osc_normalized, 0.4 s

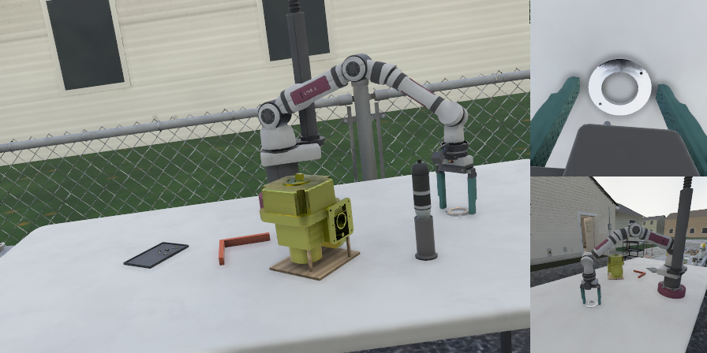R 281 438 776, -1 -1 -100, 81 58 -1, 78. Camera 1689 -28 1258, -97 -2 -23, 2 99 -14

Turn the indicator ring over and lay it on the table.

[-0.001, 0.000, -0.025, -0.007, 0.001, 0.001, 0.06]
